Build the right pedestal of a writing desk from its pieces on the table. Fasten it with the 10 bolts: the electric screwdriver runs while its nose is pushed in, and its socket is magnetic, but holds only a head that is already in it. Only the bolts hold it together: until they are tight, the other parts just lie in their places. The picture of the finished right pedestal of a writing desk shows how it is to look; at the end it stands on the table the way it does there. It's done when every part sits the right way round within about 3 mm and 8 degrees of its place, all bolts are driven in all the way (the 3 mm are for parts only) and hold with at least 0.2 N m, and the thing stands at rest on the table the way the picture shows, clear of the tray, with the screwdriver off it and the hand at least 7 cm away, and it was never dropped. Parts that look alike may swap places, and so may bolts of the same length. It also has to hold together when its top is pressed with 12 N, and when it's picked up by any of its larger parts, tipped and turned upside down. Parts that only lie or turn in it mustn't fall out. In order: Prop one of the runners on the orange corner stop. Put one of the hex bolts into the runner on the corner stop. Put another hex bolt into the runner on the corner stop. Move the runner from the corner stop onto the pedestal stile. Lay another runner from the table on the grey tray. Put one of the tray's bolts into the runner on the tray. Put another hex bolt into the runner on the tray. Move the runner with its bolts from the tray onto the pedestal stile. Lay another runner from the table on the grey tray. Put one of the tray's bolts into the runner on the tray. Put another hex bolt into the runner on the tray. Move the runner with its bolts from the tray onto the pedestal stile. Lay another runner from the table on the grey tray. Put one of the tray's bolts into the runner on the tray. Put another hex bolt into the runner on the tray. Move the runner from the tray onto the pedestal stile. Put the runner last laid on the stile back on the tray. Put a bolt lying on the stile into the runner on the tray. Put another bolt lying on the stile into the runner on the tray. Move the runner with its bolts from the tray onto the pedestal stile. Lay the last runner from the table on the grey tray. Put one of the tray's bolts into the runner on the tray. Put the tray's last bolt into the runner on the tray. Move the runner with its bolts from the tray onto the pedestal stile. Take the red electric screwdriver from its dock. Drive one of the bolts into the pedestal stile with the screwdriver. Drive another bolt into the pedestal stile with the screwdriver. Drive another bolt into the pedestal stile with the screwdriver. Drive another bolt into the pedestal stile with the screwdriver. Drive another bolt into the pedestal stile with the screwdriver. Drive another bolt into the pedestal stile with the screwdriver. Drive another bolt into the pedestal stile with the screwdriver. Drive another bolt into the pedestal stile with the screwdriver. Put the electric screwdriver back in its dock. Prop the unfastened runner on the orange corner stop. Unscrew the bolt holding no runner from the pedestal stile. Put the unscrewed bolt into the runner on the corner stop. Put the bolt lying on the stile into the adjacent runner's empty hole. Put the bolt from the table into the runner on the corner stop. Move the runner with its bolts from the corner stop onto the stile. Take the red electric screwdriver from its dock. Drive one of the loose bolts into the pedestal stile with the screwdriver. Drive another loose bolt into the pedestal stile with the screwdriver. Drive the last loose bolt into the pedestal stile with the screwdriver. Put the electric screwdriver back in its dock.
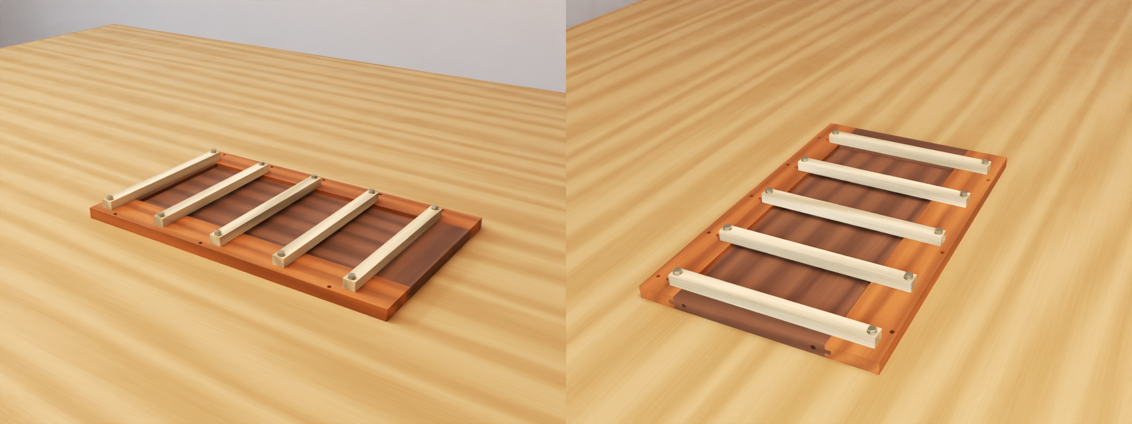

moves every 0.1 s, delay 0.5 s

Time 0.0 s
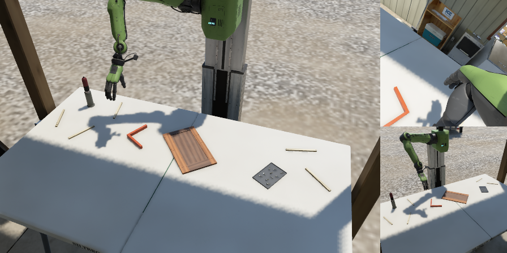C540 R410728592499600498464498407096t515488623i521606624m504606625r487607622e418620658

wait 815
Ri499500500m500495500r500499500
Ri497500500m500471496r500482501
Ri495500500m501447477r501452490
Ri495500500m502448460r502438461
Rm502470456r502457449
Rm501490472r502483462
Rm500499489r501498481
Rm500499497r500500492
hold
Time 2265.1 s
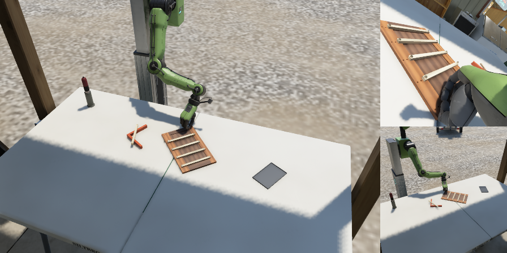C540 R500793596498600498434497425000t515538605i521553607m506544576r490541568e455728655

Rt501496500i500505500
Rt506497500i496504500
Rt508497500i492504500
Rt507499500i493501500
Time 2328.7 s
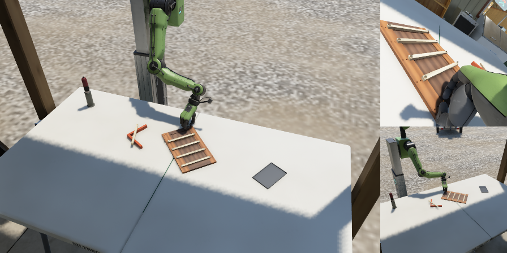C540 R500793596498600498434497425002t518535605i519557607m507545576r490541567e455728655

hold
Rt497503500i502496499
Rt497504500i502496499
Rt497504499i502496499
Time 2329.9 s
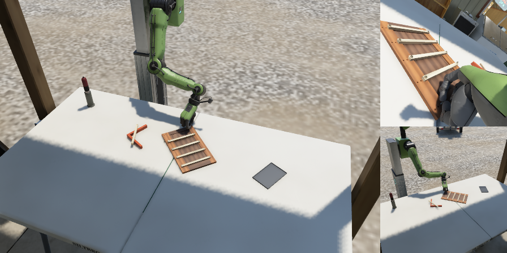C540 R500792596498600498434497425000t512539606i525552607m507545576r490541567e455728655

Ri495500500
Rt503501499i498497499
Rt501504499i500494499
Rt501506499i501494499
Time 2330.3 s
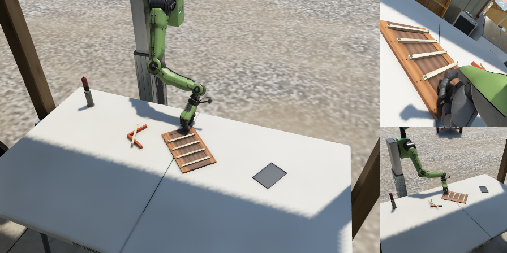C540 R499793596498600498434497425001t512535606i524557608m507545576r490541567e455728655

Rt500505499i501495499
Rt499503499
Rt498503499
Ri501497499
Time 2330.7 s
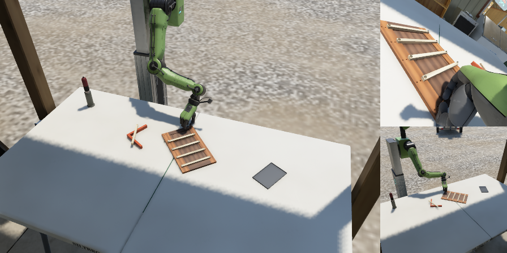C540 R499792596498600497434497425000t518535605i519556607m507545576r490541567e455728655

Rt498503500i502497499
Rt498503500
Rt498504500i502496499
hold
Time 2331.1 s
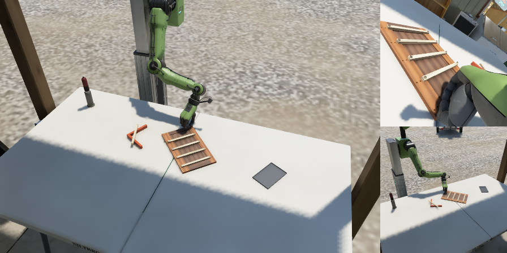C540 R500792596498600497434497425000t517538605i519553607m507545576r490541567e455727655

hold
Rt498499501i502501500
Rt496496500i504503500
hold
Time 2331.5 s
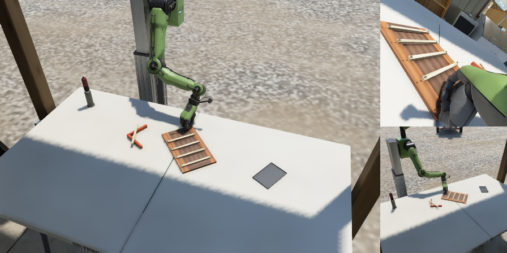C540 R500792596498600497434497425000t514539605i522553607m507545576r490541567e455727655

Rt500496500i500504500
Rt505497500i496504500
Rt508497500i493504500
Rt507499500i493502500
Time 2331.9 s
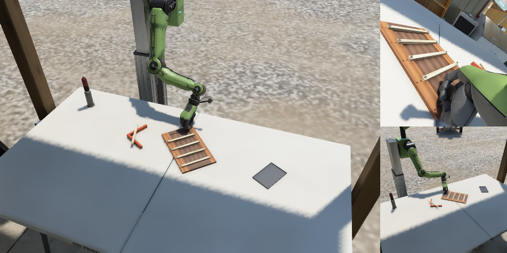C540 R500792596498600497434497425000t511539606i525553607m507545576r490541567e455728655

Rt504501500i496499500
Rt502503500i499495500
Rt501505499i501493499
Rt500505499i501494499
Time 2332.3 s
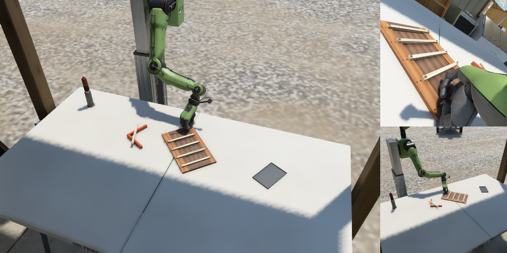C540 R500792596498600497434497425002t514534605i523558607m507545576r490541567e455728655

hold
Rt498503500
Rt498503499
Rt498503499i502497498
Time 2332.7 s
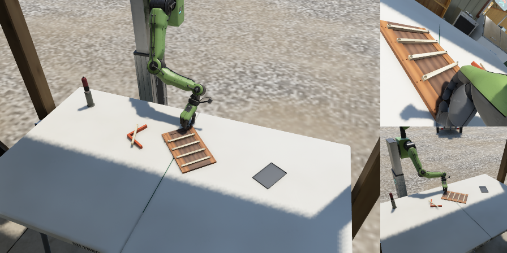C540 R500792596498600497434497425000t518536605i519555608m507545576r490541567e455728655

Rt497504499i502496499
Ri502496499
Rt498504499i502496499
Rt499504499
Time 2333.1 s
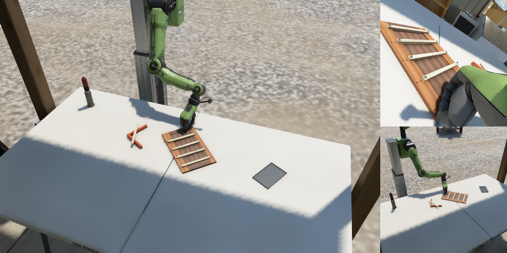C540 R500792596498600497434497425000t517538606i519553608m507545576r490541567e455727655

Rt498500501i502500500
Rt496497500i503503500
Rt495496500i503505500
R500500500t498497500
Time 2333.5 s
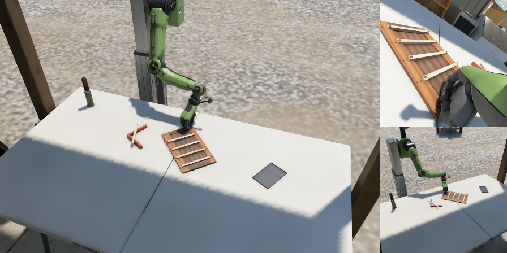C540 R500792596498600497434497425000t514539606i523552608m507545576r490541567e455727655

Rt503497500i497504500
Rt508497500i494504501
Rt508498500i492503501
Ri495500500
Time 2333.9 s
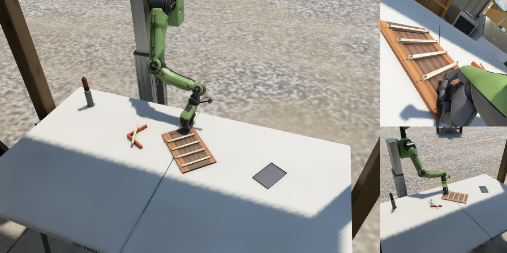C540 R499793596498600498434497425000t510537606i526553607m507545576r490541567e455728655

Rt502502500i498496499
Rt501505499i501494499
Rt501506499i501494499
Rt500504499
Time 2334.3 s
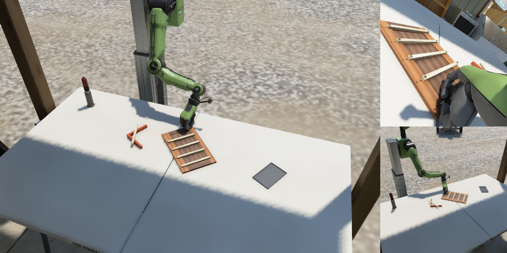C540 R500792596498600497434497425003t516534606i521558608m507545576r490541567e455728655

Rt499503499
Rt498503499i501496499
Rt498503499i502496499
Rt497503499
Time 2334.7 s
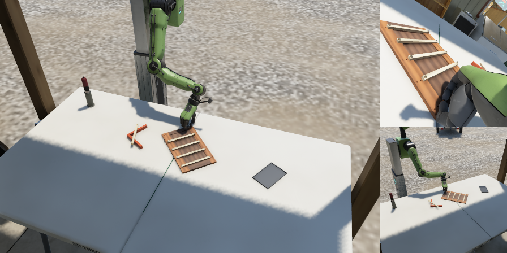C540 R500792596498600497434497425000t518537605i519555608m507545576r490541567e455728655

Ri502496498
Rt498504500
Ri501496499
hold
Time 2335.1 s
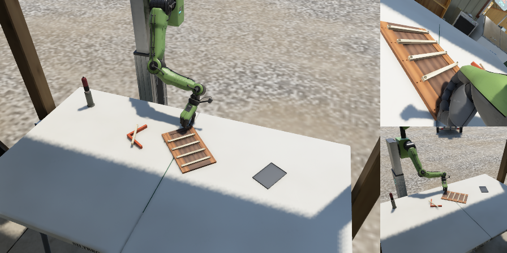C540 R500792596498600497434497425000t516538605i520553608m507545576r490541567e455727655

Rt498498501i503501500
Rt496496501i504503500
Ri503504500
Rt501496500i499504500
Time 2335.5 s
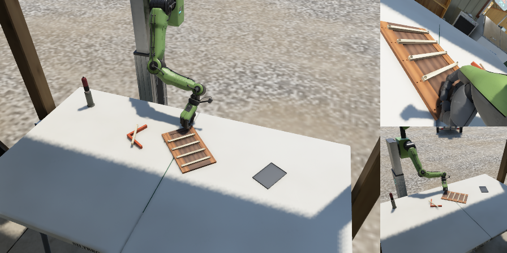C540 R500792596498600497434497425000t513540605i523552608m507545576r490541567e455727655

Rt506497500i495504500
Rt509497500i493503500
Ri494501500
Rt504501499i497498499
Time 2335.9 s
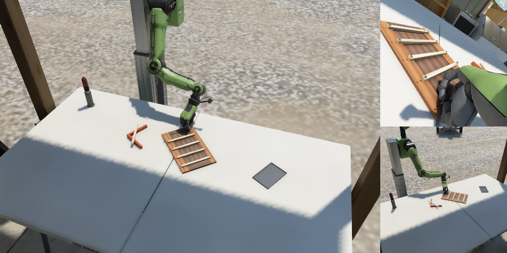C540 R500792596498600498434497425000t509537606i527554608m507545576r490541567e455728655

Rt501504499i499495499
Rt500506499i500494499
Ri501495499
Rt499503499
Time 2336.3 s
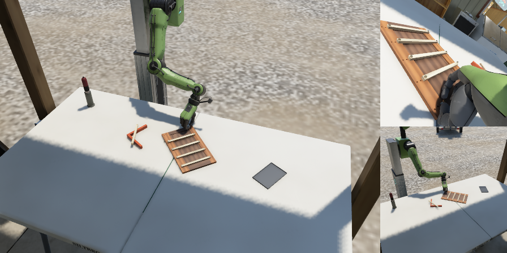C540 R500792596498600498434497425003t517534606i520558608m507545576r490541567e455728655

Rt498503499i501496499
hold
Rt498503499i502496499
Rt498503499
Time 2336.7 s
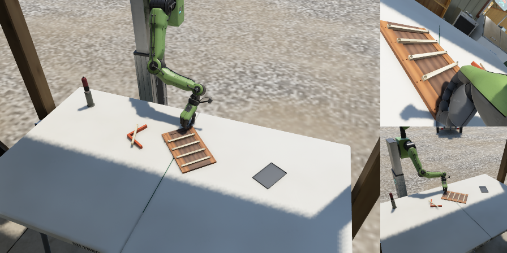C540 R500792596498600497434497425000t518537606i519554607m507545576r490541567e455727655

Rt497504499i502496498
hold
Ri501496498
Rt498499501i502500500
